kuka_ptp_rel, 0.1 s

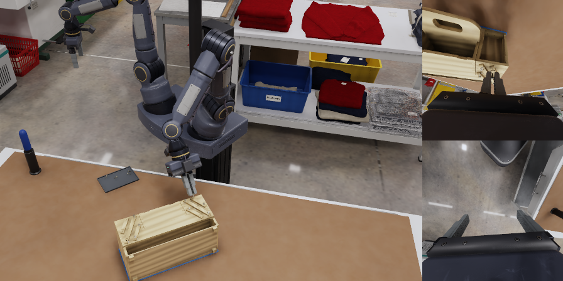R joints 81 -11 28 102 -7 72 -7, 235 -488 312, 0 0 -100, 71 71 0, 110. L joints -11 20 -22 120 109 -46 -62, 412 388 181, 17 53 -83, -96 29 0, 6. Torso joints 506. Base. Camera 1134 1082 1186, -60 -51 -62, -66 75 2

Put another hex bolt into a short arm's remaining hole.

R: GRIP(110.0)
L: PTP_REL {A1 -0.01, A2 0.51, A3 -0.01, A4 0.14, A5 -0.39, A6 0.29, A7 0.78}
L: GRIP(0.1)
